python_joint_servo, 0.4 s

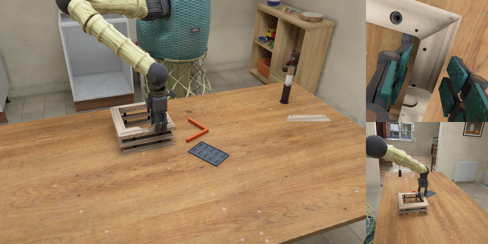R joints 120 59 38 103 -80 -62 -48, 702 -446 106, 0 0 -100, 99 -13 -1, 46. Torso joints 649. Base. Camera 1705 -862 816, -74 39 -54, 46 89 1
arm.servo_j([2.102, 1.038, 0.657, 1.801, -1.390, -1.090, -0.845])
arm.gripper.move(0.046)
torso.move(0.649)
base.move(0.000, 0.000, 0.000)

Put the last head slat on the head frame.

arm.servo_j([2.098, 1.046, 0.674, 1.804, -1.395, -1.104, -0.843])
torso.move(0.651)
